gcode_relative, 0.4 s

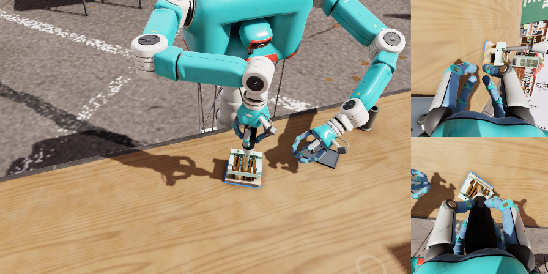R 526 -188 201, 1 0 -100, -63 -78 -1, 27, tips 0 -20 123, 21 0 123, 0 20 122, -19 0 122. L 527 -4 62, 10 -84 -53, 57 -39 72, 19, tips 0 16 123, 16 0 123, 0 -16 123, -16 0 123. Base. Camera 1136 -525 922, -65 22 -72, 31 95 1

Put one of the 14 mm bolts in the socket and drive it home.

T1 G91 G1 X0.7 Y0.1 Z-1.4 A0.0 B0.0 C0.0 S12.3
T1 M100 (index) 0.0 0.0 -1.0
T2 G91 G1 X-12.2 Y49.5 Z3.8 A14.3 B27.1 C22.7 S19.4
